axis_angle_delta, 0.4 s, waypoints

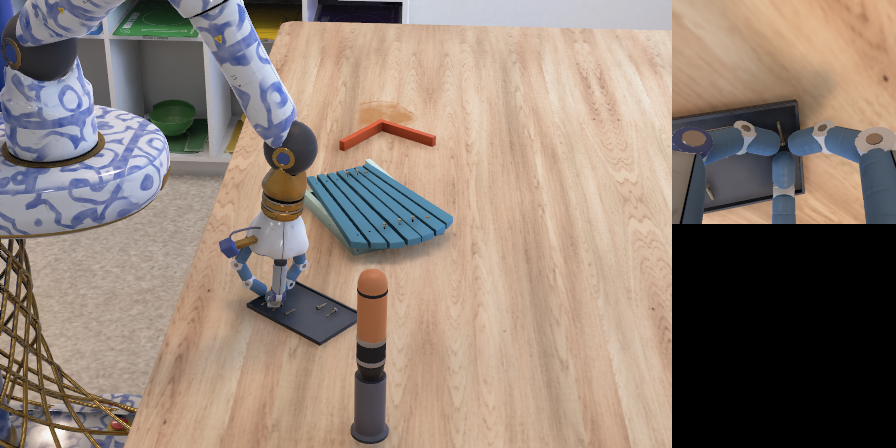R 422 -177 11, -15 4 -99, -27 96 8, 9, tips 0 -12 133, 11 6 133, -11 6 133. Base. Camera 632 -1567 903, -7 87 -48, 100 8 0

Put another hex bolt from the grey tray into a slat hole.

position: 0.1 0.0 -0.7; rotation: -0.59 0.81 -0.06 0.4; gripper: 0.9; thumb: 0.0 0.0 0.0; index: 0.1 0.0 0.0; middle: 0.0 0.0 0.0
base: 0.0 0.0 0.0
